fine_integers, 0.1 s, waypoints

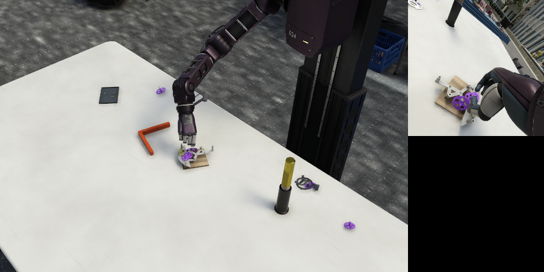R 498 -99 70, 0 -1 -100, 45 89 -1, 5, tips 14 27 90, 15 52 92, 6 37 63, -8 34 55, -18 33 49. Base. Camera 1162 893 1164, -44 -60 -66, -81 58 1
49802,-9949,7008,-7304,-30547,146,480,1429,2703,9037,1501,5222,9155,553,3663,6255,-825,3379,5508,-1820,3296,4943,0,0,0

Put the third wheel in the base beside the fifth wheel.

49769,-10025,6158,-7210,-30545,193,454,1429,2677,9035,1409,5303,9149,551,3666,6210,-826,3385,5379,-1791,3300,4802,-15,47,6
